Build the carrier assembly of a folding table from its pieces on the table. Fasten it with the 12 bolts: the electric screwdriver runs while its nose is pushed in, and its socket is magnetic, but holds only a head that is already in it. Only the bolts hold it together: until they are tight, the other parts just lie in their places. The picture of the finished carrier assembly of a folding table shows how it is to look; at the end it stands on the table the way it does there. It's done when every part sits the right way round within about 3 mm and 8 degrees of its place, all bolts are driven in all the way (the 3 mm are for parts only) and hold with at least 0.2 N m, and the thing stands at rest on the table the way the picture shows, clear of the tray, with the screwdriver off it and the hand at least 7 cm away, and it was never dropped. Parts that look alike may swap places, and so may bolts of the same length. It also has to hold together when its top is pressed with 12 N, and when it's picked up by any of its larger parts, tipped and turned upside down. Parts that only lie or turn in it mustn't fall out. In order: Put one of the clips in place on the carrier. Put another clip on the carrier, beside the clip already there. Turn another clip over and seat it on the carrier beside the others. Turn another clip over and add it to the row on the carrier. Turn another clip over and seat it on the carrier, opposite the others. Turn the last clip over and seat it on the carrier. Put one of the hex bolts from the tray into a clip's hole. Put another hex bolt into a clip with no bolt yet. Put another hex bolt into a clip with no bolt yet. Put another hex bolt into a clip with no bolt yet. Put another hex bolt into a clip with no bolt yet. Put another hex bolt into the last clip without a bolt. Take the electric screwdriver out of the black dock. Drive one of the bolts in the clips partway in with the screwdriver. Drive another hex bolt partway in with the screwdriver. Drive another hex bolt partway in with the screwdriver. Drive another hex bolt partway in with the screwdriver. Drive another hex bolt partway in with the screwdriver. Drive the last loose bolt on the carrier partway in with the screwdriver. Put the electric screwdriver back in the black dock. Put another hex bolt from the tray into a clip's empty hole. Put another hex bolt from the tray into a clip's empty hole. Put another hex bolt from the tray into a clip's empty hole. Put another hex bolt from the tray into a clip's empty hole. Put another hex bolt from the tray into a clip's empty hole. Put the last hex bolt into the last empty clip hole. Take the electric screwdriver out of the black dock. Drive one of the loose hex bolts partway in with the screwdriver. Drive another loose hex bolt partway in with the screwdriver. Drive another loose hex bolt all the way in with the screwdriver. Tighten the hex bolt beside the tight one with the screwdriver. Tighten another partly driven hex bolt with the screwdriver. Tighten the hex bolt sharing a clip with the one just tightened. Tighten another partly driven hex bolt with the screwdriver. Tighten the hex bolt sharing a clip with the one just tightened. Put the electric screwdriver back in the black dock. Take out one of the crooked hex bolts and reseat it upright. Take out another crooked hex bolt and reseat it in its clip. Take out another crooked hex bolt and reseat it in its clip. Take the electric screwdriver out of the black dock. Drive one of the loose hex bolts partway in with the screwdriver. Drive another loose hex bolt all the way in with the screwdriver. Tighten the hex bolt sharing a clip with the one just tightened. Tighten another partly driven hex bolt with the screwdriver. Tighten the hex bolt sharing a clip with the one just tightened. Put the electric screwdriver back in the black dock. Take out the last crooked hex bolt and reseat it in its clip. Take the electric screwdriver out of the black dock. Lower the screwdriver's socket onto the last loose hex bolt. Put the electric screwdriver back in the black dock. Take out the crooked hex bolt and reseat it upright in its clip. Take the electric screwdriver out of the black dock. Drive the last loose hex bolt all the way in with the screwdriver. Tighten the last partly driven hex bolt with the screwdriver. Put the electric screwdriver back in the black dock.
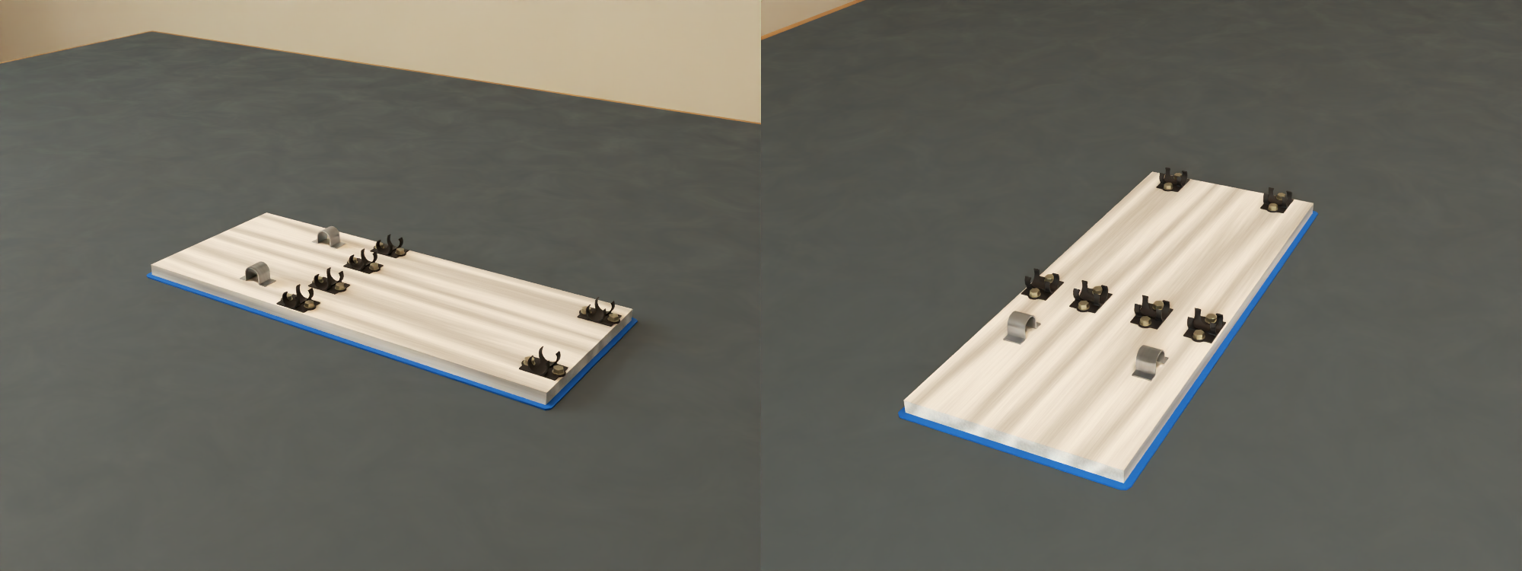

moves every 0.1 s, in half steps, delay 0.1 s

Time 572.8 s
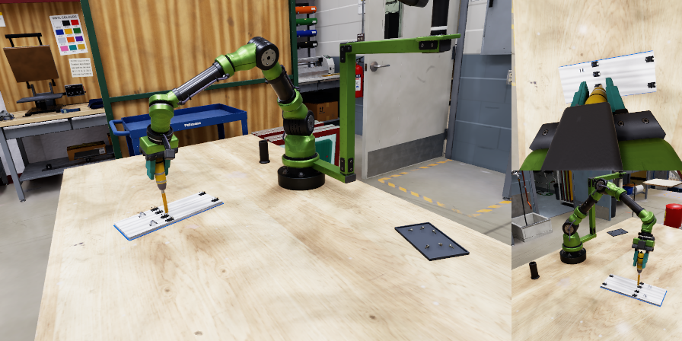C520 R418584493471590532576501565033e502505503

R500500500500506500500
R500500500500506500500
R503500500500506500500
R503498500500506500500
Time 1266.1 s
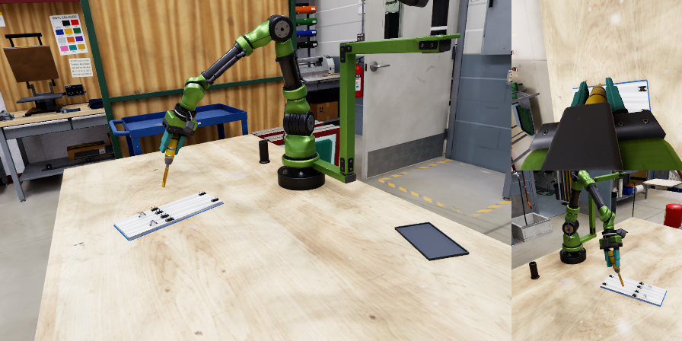C520 R421575531450586510574537556033e518488536

R537484602506504491500
R538484601506506491500
R540486600503508490500
R542484596503508490500
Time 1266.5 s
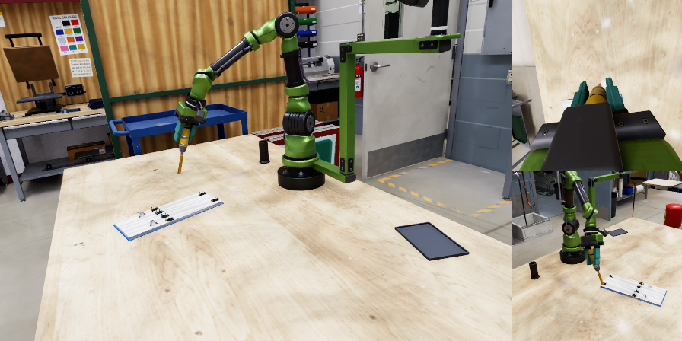C520 R429572553456588514578530555033e525487548

R544484592505510489500
R548484586505514489500
R551484584503516490500e534506537
R555484579503518490500
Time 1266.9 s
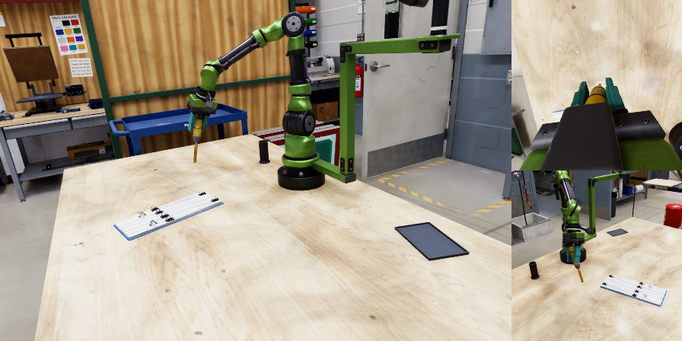C520 R439569573464591520584523548033e533488556

R557486575503520490500
R560486573505522489500
R565486569505524489500
R567484565503526490500e533506511
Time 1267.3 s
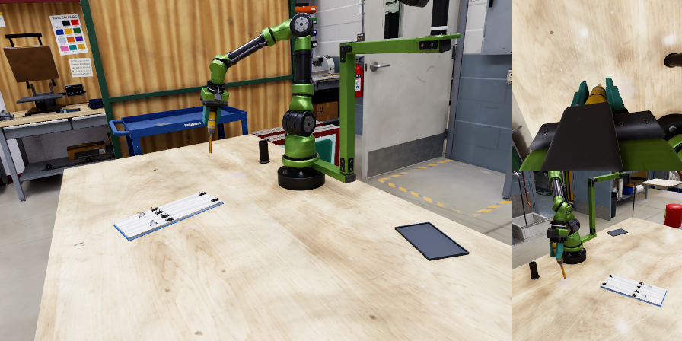C520 R451566589474593527592515536033e540489559

R569486561503530490500
R571486557505532489500
R573484553505532489500
R574482550505532489500e526506496
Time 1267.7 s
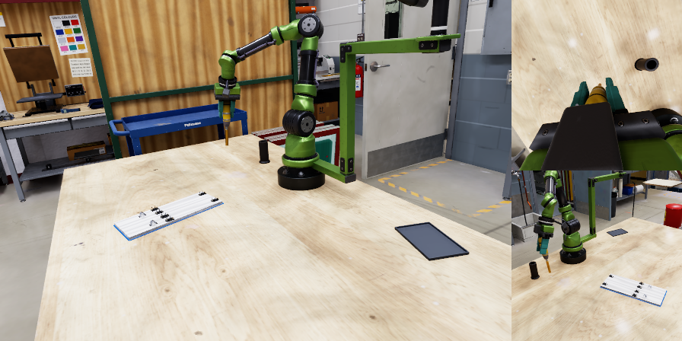C520 R467563602487593533598508515033e547490559

R577484548506534491500
R577486545505536494500
R570486538505534494500
R559488531505528494500
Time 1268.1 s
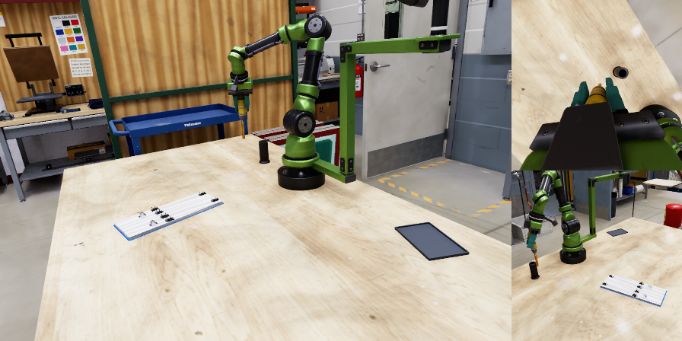C520 R481561611500593537600503494033e551491558

R540496521504518495500
R523506511500510497500
R510510503
R503512500500502500500
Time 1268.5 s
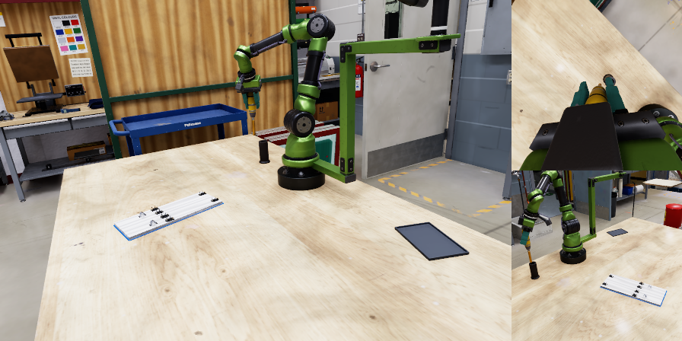C520 R491560616509592539598499479033e552491556

R500508500
hold
hold
hold
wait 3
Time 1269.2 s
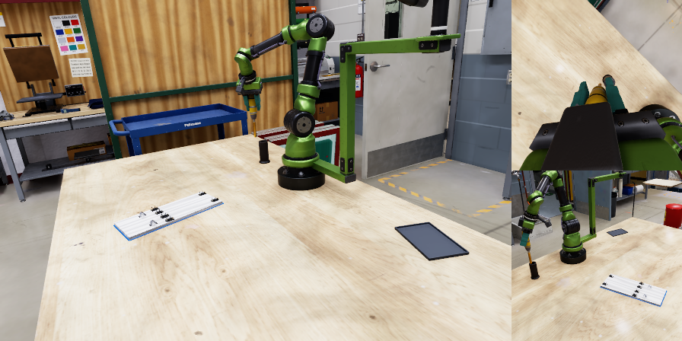C520 R491562616509592539598500479033e552491556

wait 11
R502498499
R504500499
R512500496
R519500496
R525500494
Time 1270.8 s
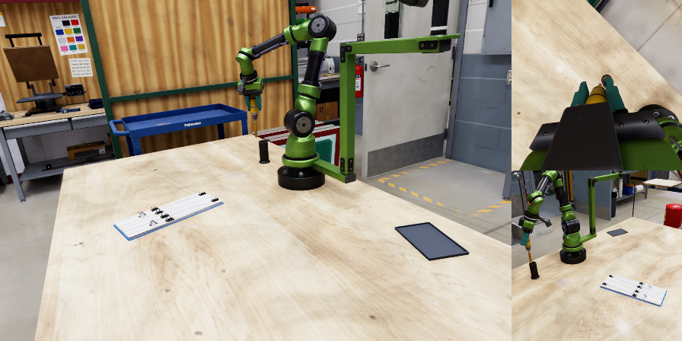C520 R493562615509592539598500479033e555492556

R528502494e534512503
R525502494
R518502497
R510508497
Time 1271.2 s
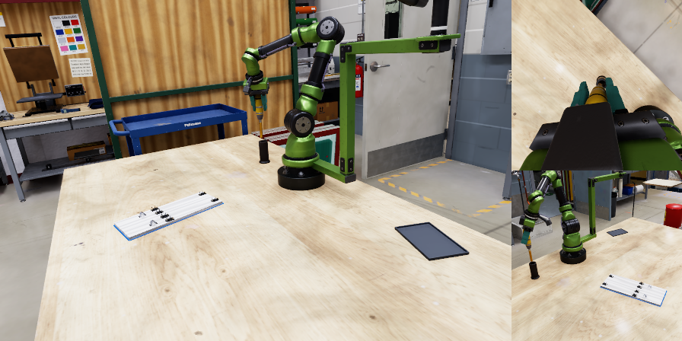C520 R498563614509592539598500479033e561494556

R504516499
R502530499
R499544498
R502552499
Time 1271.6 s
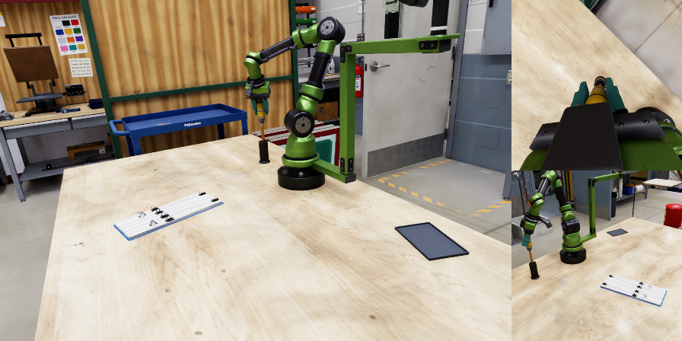C520 R499569614509592539598499479033e560494556

R502554499
R500550500e480494510
R500544500
R499530498
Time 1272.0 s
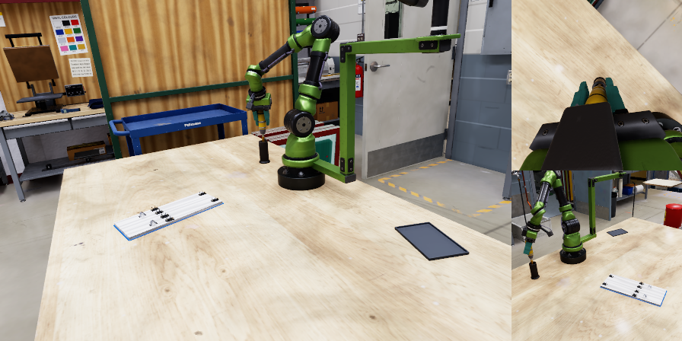C520 R499580614509592539598500479033e555492558

R499518498
R500512500
R500512500
R500512500
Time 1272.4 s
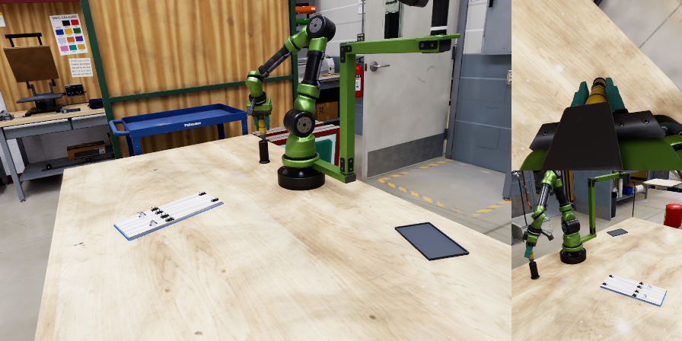C520 R499584614509592539598500479033e552491558

R500512500
R499514498
R499514498
R500512500
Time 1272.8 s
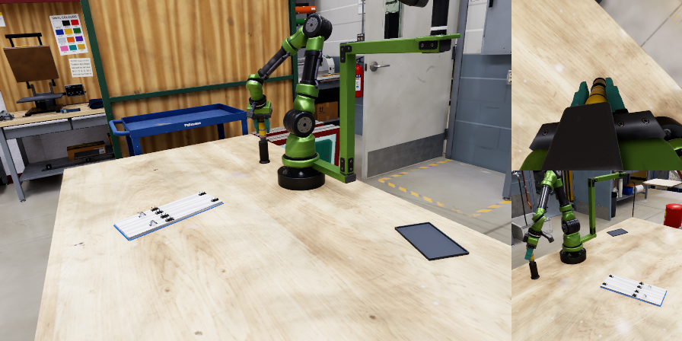C520 R499587614509592539598500479033e549491558

R500508500
hold
R501504502
R501502502
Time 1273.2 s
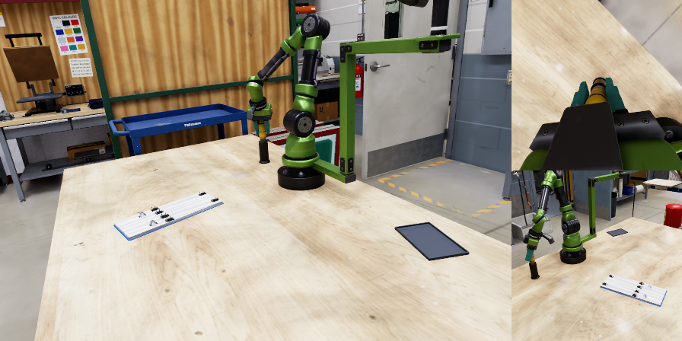C520 R499588614508592538598500479033e548490558

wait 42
R501502502502500499519
hold
hold
hold
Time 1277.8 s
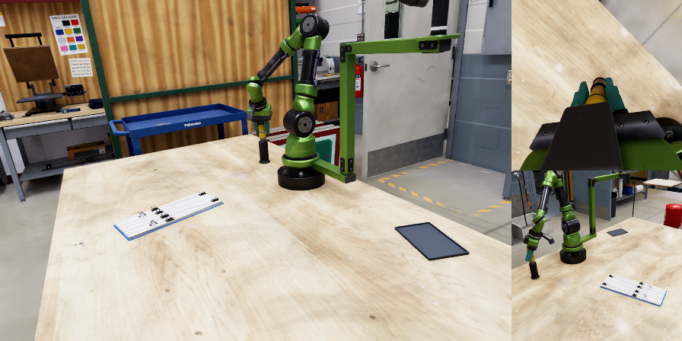C520 R499588614509592538598500479035e547490558

hold
hold
R502498499
R502496499
